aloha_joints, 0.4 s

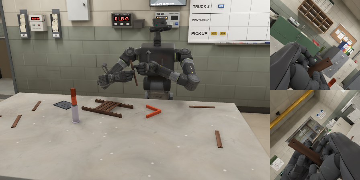R joints 51 35 -25 86 142 -60 10, 519 -114 263, -49 86 15, 86 45 24, 18, tips 17 24 106, 17 70 108, 6 44 74, -10 40 66, -22 39 60. L joints 73 12 -72 116 -20 -71 147, 525 -134 290, 50 -86 -4, -84 -48 -25, 8, tips 17 -31 106, 18 -63 107, 6 -45 62, -10 -43 56, -22 -42 51. Torso joints 180. Base. Camera 1991 135 618, -94 -16 -31, -16 99 -1
[1.274, 0.206, -1.250, 2.023, -0.346, -1.234, 2.558, 0.08, 0.017, -0.031, 0.106, 0.018, -0.063, 0.107, 0.006, -0.045, 0.062, -0.010, -0.043, 0.056, -0.022, -0.042, 0.051, 0.884, 0.614, -0.442, 1.504, 2.482, -1.046, 0.176, 0.19, 0.017, 0.024, 0.106, 0.017, 0.070, 0.108, 0.006, 0.044, 0.074, -0.010, 0.040, 0.066, -0.022, 0.039, 0.060, 0.180, 0.000, 0.000, 0.000]

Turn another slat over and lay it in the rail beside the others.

[1.274, 0.206, -1.250, 2.023, -0.346, -1.234, 2.558, 0.00, 0.018, -0.038, 0.103, 0.019, -0.056, 0.103, 0.006, -0.045, 0.063, -0.011, -0.043, 0.056, -0.021, -0.042, 0.051, 0.896, 0.608, -0.450, 1.494, 2.483, -1.058, 0.186, 0.11, 0.017, 0.028, 0.106, 0.018, 0.063, 0.108, 0.006, 0.044, 0.074, -0.010, 0.040, 0.066, -0.021, 0.039, 0.059, 0.180, 0.000, 0.000, 0.000]
